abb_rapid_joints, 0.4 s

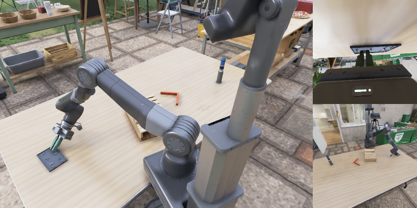R joints -36 73 54 61 62 64, 498 499 785, -36 69 -62, -89 -46 0, 6. Torso joints 473. Base. Camera -409 348 1645, 71 -36 -61, -45 -89 0
MoveAbsJ [-36.4,72.9,54.0,61.1,62.2,63.6], vmax, fine, tool0;
g_MoveTo 6.0;
Set_torso [472.7];
Set_base [0.0,0.0,0.0];

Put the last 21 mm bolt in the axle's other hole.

MoveAbsJ [-37.0,64.5,60.9,51.2,60.9,68.1], vmax, fine, tool0;
g_MoveTo 0.0;
Set_base [0.0,0.1,0.0];
